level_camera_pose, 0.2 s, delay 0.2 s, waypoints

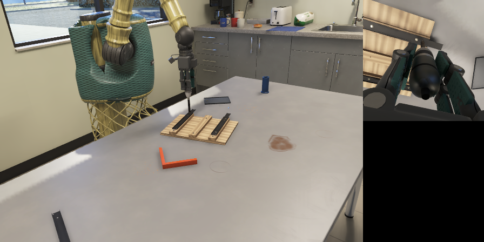R 4 434 1345, 1 100 2, 41 -2 91, 33. Base. Camera 1374, -3 42 91, 100 6 0
R501608586501600502541498591033 B500500500

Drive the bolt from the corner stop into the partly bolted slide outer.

R501609586501600502541498591000
